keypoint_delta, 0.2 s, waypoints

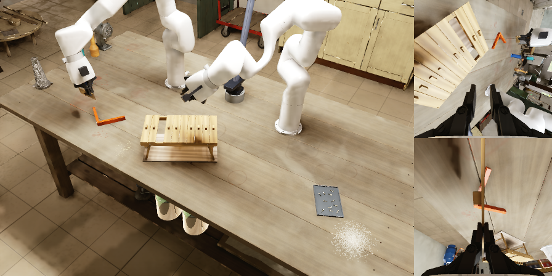R -530 965 1445, 25 95 -17, 75 -8 66, 3. L -69 840 1233, -58 71 40, -58 -71 40, 24. Camera 1126, 0 65 76, 100 0 0

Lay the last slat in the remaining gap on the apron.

R545488490518494492506497491 L500500500500500500500500500
